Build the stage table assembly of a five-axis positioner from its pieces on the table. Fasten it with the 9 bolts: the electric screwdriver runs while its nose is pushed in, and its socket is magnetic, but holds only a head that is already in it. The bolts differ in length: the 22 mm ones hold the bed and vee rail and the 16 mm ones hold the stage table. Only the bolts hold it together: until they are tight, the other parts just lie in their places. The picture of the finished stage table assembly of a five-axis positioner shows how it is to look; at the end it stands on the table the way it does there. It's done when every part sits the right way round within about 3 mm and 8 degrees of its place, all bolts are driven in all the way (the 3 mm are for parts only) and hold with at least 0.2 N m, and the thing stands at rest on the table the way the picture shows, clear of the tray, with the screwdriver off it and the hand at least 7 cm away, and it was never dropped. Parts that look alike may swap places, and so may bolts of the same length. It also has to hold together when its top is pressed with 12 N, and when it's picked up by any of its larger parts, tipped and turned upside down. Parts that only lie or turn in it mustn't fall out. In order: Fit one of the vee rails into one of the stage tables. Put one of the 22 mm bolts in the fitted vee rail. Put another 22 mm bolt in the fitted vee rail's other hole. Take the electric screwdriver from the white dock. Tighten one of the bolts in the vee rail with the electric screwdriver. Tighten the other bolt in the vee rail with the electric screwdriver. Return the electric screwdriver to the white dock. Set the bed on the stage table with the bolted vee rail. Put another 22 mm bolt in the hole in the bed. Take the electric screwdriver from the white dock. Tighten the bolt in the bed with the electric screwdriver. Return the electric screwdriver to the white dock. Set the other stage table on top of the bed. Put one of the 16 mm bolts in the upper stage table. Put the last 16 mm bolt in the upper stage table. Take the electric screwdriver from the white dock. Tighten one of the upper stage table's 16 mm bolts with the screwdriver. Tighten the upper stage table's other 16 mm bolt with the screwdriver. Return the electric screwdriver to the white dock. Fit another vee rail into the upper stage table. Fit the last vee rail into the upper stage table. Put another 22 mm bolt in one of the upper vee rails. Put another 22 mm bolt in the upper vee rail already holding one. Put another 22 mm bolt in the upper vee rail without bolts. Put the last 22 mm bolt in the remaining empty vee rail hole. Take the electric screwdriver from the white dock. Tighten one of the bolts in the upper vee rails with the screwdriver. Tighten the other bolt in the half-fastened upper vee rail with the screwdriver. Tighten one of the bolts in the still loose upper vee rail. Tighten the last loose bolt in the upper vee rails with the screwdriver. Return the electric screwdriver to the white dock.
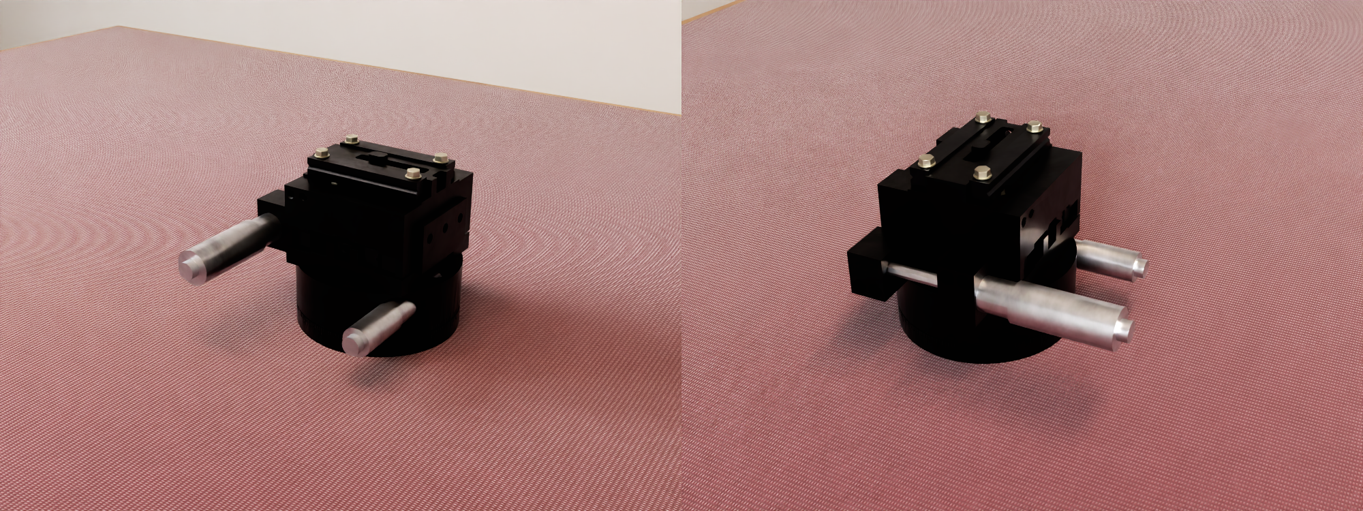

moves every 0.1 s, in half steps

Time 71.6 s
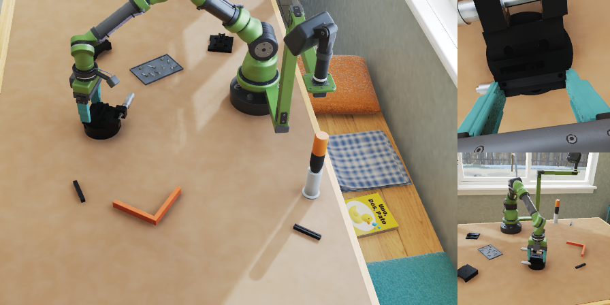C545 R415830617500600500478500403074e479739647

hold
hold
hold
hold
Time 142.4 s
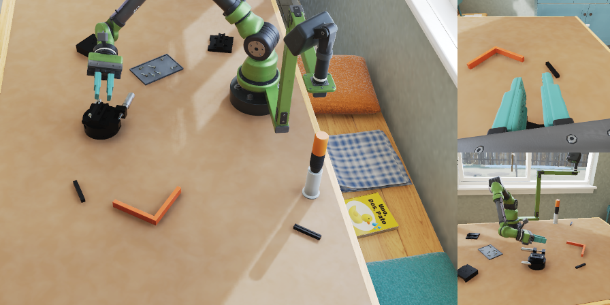C545 R429805603507529405403479486022e481739675

R553472417522472522506
R556474419522472522500
R561476423523472523505
R566482427523472523500
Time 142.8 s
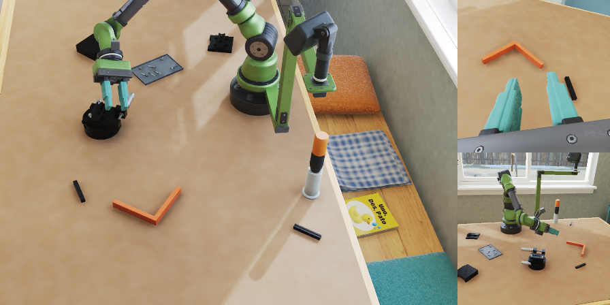C545 R441799585520547414413468462033e488730663

R570486429523472523506
R573488432523472523500
R578488436523470523507
R583490440524470522500
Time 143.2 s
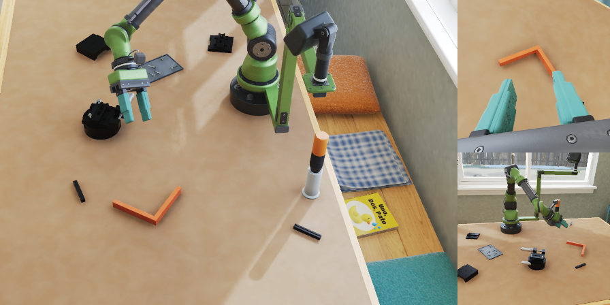C545 R455797573527563427428463441046e497724653

R585490443524472522506
R587490447523472523500
R588492451524470525506
R591494456524470525500
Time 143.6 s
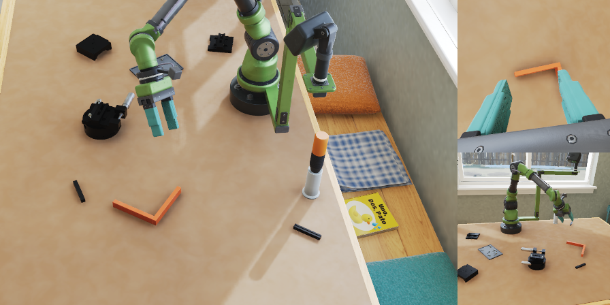C545 R476795560528582449453465419058e507719644

R593496462523472523500
R594498468523472523500
R595498473524470522500
R597502476524470522500
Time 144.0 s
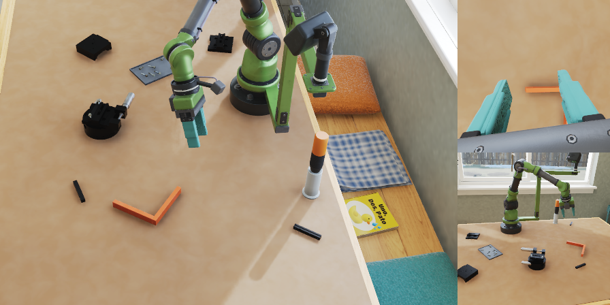C545 R497795553521593471478475406058e515717638

R599508482523472523505
R598512488523472523500
R597516493523472523500
R595522499522474522500
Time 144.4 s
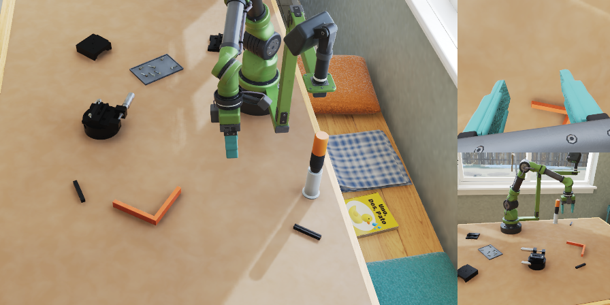C545 R518798550508599491502490400063e520718631

R588526501518478517497
R571530505513484513500
R555528507508490509500
R545520506
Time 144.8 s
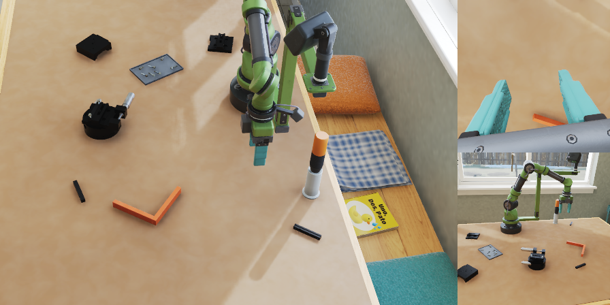C545 R532803551500600500512500401060e524720625

R538514506500498500500e501502494
R531508506500498500500
R522506504
R514502503
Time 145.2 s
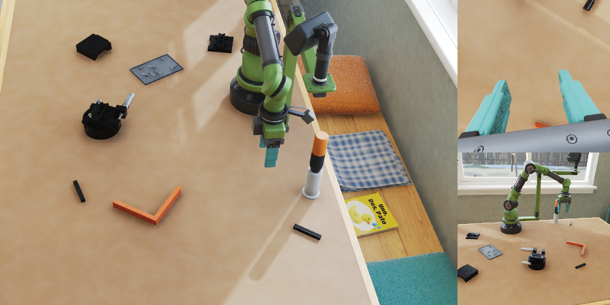C545 R538805552499600500513500401060e525720624

hold
hold
hold
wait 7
R500502500e486504497
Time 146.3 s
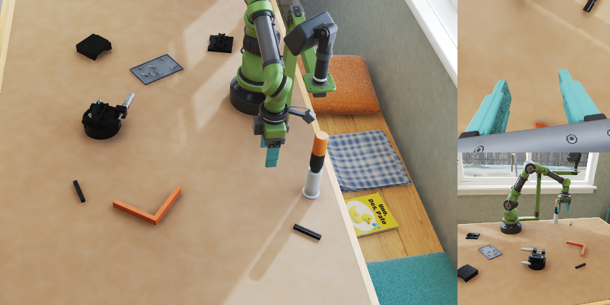C545 R539805552500600500514500401060e525720624

Re468510495
Re457514493
Re454516492
Re453520491
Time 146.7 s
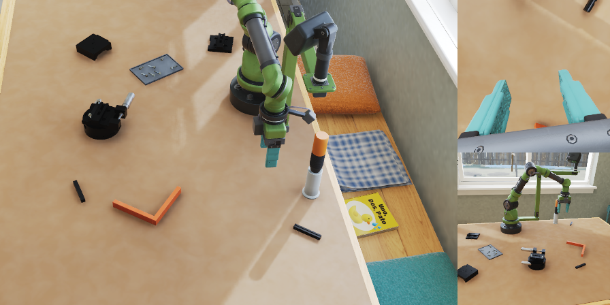C545 R539805552500600500513500401060e517722622

Re449524488
Re448528487
Re447534485
Re447538482
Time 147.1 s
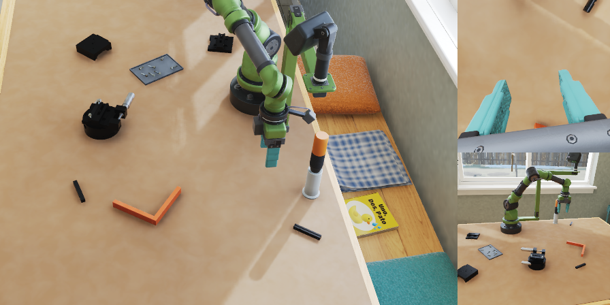C545 R539805552500600500514500401060e505728620

Re449544481
Re451548480
Re454552478
R500500500e457554476
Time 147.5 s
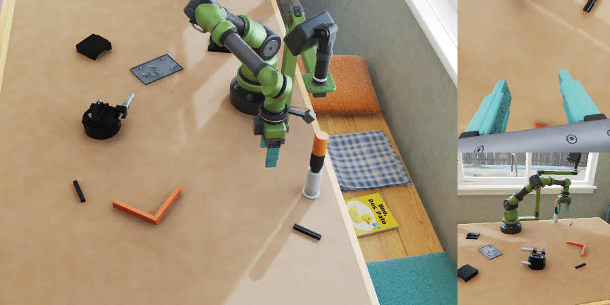C545 R539805552500600500514500401060e495738616

Re471542481
hold
hold
hold
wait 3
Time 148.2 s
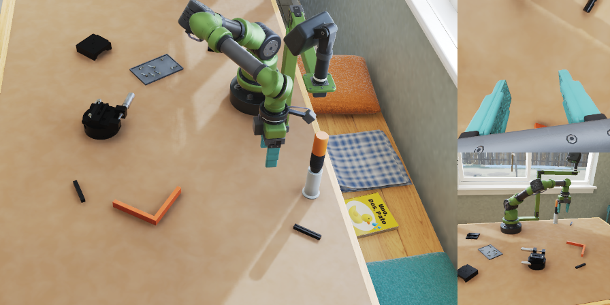C545 R539805552500600500514500401060e491744613

R506500501
R516500502
R531502503
R547502505
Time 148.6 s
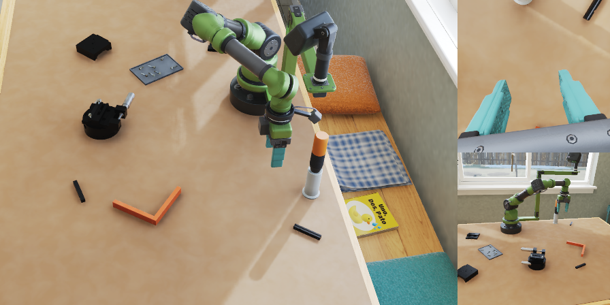C545 R543805553500600500514500401060e492743612

R558502507e521504474
R563502508
R564504510
R562502509
